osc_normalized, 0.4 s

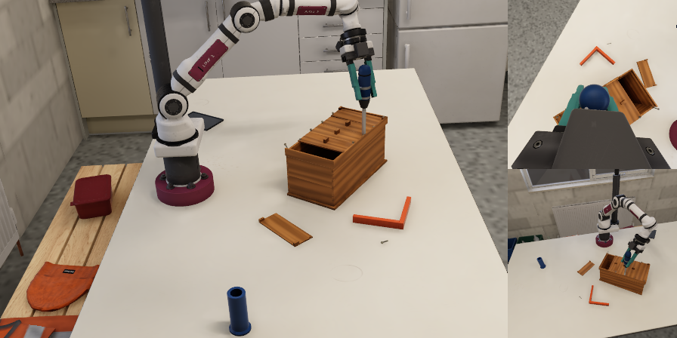R 526 13 277, 17 -46 -87, -94 -34 0, 33. Camera 363 -1603 975, -8 87 -49, 100 5 -8

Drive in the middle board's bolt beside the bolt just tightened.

[-0.003, -0.001, 0.030, 0.000, 0.000, 0.000, 1.00]
